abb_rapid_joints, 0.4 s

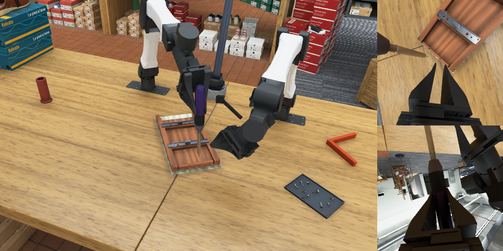R joints 41 22 77 15 91 2, 493 79 234, 70 59 -40, -64 77 3, 28. L joints 7 26 88 53 58 71, 457 125 100, 12 -55 -83, -84 38 -38, 17. Camera 1211 289 725, -77 -26 -59, -34 94 3
T_ROB_R: MoveAbsJ [41.2,21.8,76.8,15.2,90.6,1.9], vmax, fine, tool0;
T_ROB_R: g_MoveTo 27.8;
T_ROB_L: MoveAbsJ [7.0,26.4,87.9,52.9,58.1,71.1], vmax, fine, tool0;
T_ROB_L: g_MoveTo 17.5;

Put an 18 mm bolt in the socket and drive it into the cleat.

T_ROB_R: MoveAbsJ [39.8,22.1,81.6,11.2,90.4,0.4], vmax, fine, tool0;
T_ROB_R: g_MoveTo 17.7;
T_ROB_L: MoveAbsJ [8.7,29.7,90.6,45.1,59.9,70.0], vmax, fine, tool0;
T_ROB_L: g_MoveTo 10.7;
